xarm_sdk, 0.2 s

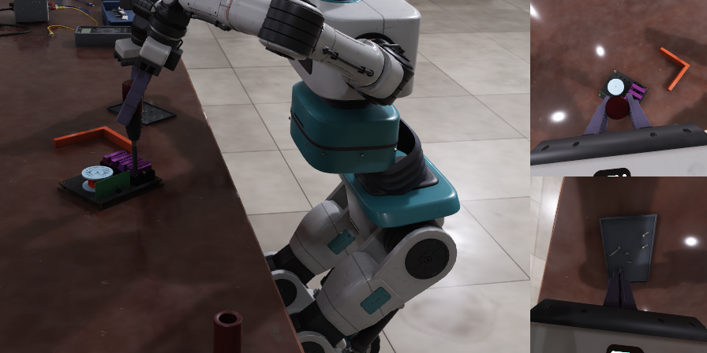R 455 -370 20, 11 -26 -96, 92 40 0, 2. L 506 112 166, 41 -11 -91, -25 -97 1, 37. Base. Camera 589 1675 758, -20 -88 -42, -98 21 4
right.set_servo_cartesian([454.7, -369.9, 20.4, 179.9, 16.3, 113.6])
right.set_gripper_position(12)
left.set_servo_cartesian([506.0, 112.3, 165.8, 179.6, -24.8, -14.1])
left.set_gripper_position(248)
base.move(0.0, 0.0, 0.0)

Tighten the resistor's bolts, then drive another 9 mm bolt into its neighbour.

right.set_servo_cartesian([456.0, -362.4, 41.4, 179.7, 15.0, 113.3])
right.set_gripper_position(0)
left.set_servo_cartesian([505.6, 113.2, 158.1, 179.8, -24.9, -14.3])
left.set_gripper_position(170)
